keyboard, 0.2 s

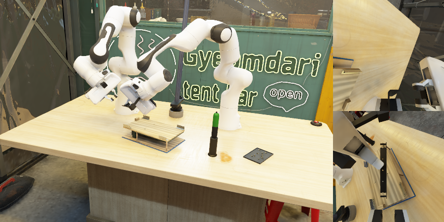R -274 474 1484, 73 64 -24, -67 60 -44, 16. L -188 494 1432, -73 64 24, -67 -74 -5, 0. Camera 717, 1 34 94, 100 -3 0

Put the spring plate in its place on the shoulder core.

R> a32 r15 w10 i2 j5 L> d8 f6 w5 e2 l4 x1
